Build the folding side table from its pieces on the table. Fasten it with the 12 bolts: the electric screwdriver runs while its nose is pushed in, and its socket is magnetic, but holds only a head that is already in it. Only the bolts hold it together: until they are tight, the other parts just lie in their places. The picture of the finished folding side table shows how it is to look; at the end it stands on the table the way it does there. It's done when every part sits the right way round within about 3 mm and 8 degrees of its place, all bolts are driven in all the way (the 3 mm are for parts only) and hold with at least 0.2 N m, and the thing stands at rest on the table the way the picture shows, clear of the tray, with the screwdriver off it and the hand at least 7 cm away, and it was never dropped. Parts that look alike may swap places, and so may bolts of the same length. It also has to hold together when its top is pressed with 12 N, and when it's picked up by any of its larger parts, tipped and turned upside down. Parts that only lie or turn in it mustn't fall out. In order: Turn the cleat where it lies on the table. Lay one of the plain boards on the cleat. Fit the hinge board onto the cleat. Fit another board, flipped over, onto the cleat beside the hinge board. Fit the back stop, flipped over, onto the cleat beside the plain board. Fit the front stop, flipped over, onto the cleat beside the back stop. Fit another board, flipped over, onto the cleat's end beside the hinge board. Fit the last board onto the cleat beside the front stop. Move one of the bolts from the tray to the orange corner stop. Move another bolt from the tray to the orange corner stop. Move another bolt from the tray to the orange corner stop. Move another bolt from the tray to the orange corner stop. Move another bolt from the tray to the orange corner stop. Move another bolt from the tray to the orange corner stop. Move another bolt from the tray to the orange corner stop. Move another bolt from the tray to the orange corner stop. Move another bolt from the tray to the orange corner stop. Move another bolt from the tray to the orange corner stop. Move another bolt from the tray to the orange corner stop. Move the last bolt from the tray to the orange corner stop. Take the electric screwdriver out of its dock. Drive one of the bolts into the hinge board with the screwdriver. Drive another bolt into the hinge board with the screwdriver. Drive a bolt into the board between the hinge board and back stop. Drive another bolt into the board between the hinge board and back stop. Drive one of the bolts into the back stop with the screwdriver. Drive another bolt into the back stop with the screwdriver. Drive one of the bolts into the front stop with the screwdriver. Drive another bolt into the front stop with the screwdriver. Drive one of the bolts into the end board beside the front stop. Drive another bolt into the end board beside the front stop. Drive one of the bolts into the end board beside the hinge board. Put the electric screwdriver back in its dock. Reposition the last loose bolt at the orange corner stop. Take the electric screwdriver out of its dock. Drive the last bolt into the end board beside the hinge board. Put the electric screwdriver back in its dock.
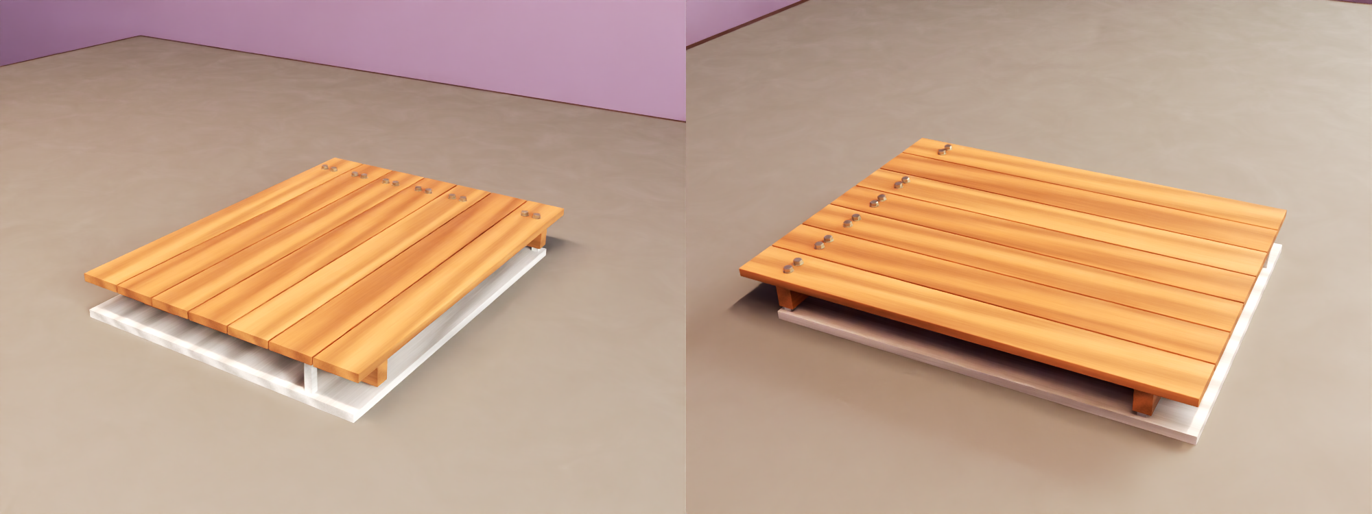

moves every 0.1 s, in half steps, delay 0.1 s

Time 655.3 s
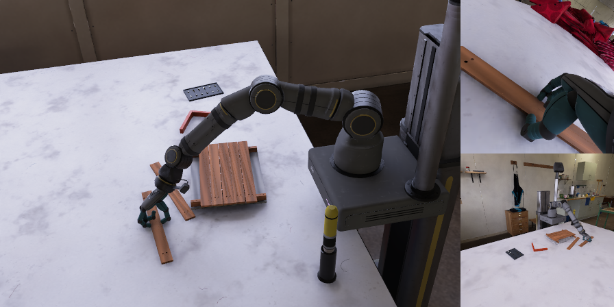C538 R428769514508597475405500468017t514518591i515558592m506537558e512679543

R500502500t500511496m500500497
hold
Ri501487495m500500498
Rm500500498
hold
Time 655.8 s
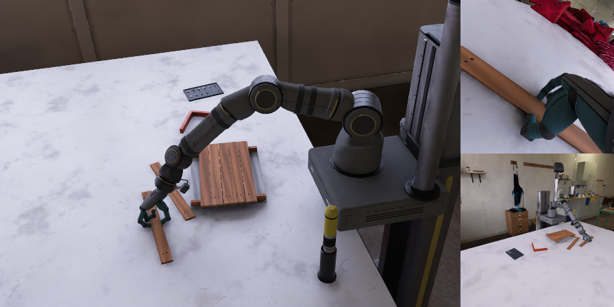C538 R428768514508597475405500468017t514518591i514558592m506537554e512679543

Rm500501498
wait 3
Re501506516
hold
hold
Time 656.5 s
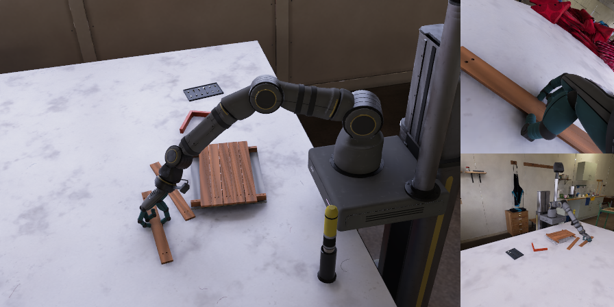C538 R428768514508597475405500468017t514518591i514558592m506538552e512679544

hold
hold
hold
hold
hold
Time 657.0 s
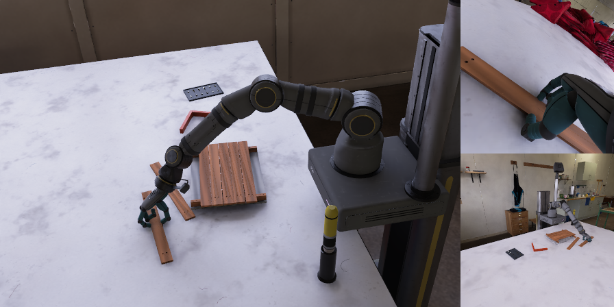C538 R428768514508597475405500468017t514518591i514558592m506538552e512679545

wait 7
R498500500
R500498500
R500488500
R500472500
R500450500
R500428500
R500422500
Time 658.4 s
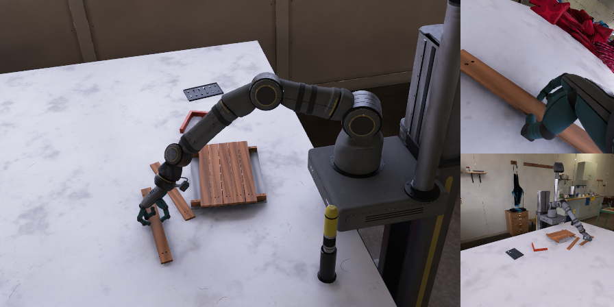C538 R428764514508597475405500468017t514518591i514558592m506538552e513675544

R500428500
R502448500
R500470502
hold
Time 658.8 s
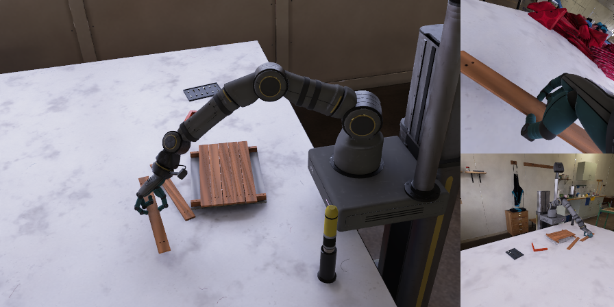C538 R428754514508597475405500468017t514518591i514558592m506538552e515669543

hold
hold
R500498500
hold
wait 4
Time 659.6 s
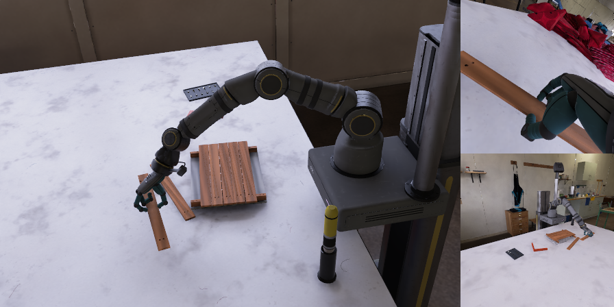C538 R428753514508597475405500468017t514518591i514558592m506538552e515669543

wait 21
Rt501511495
hold
hold
hold
hold
hold
hold
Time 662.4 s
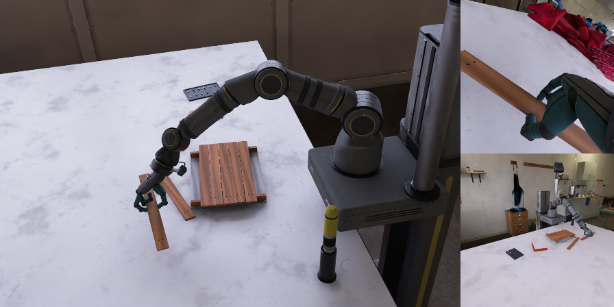C538 R428753514508597475405500468017t514518591i514558592m506538552e515669543

R500496500
R500488500
R500482500
R502476500
R502478500
hold
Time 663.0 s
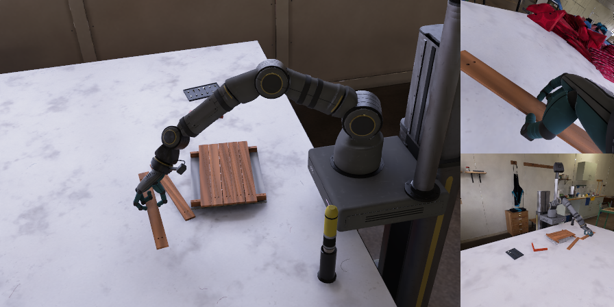C538 R428751514508597475405500468017t514518591i514558592m506538552e516667543

hold
hold
hold
hold
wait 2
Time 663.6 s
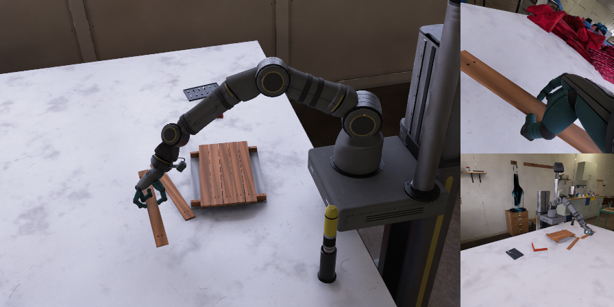C538 R428749514508597475405500468017t514518591i514558592m506538552e516666543

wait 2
B500497500
B500488500
B500475500
R498498506 B500461500
B500450500
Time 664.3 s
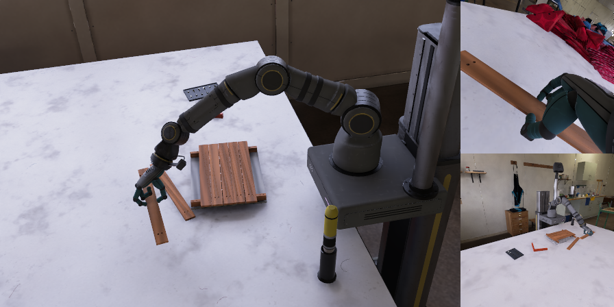C538 R428749518508597476405500468017t514518591i514558592m506538552e516666547

B500441500
B500435499
Rt500511495 B500431499
B500430500
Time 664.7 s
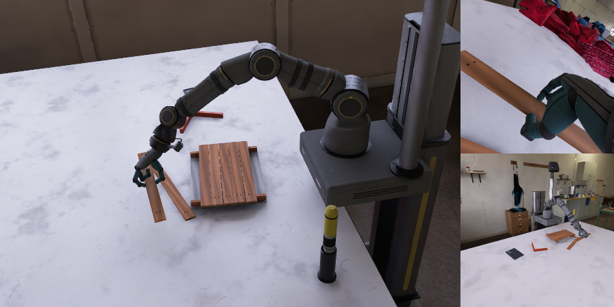C538 R424749540508597475405500468017t514518591i514558592m506538552e512666569

B500431500
B500436500
B500443499
B500452500
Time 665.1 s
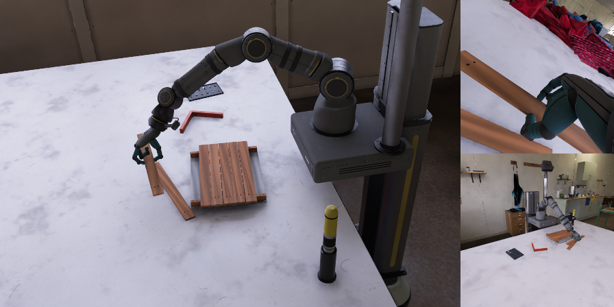C538 R418749571508597475405500468017t514518591i514558592m506538552e506666602

B500463500
B500476500
hold
hold
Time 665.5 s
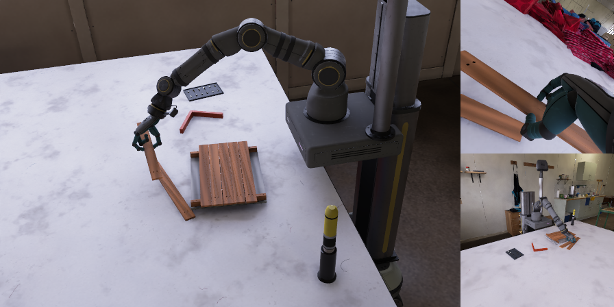C538 R416749584508596475405500469017t514518591i514558592m506538552e504666613

hold
hold
hold
hold
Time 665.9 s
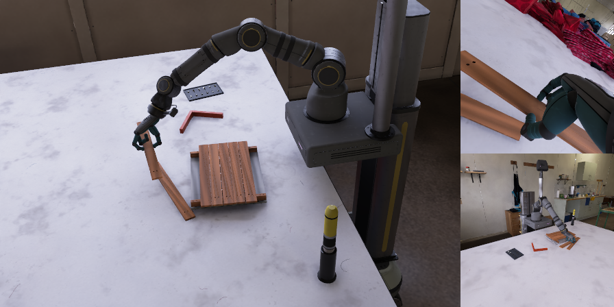C538 R416749584508597475405500469017t514518591i514558592m506538552e505666612

Rt499511495
hold
Rt499510496
hold
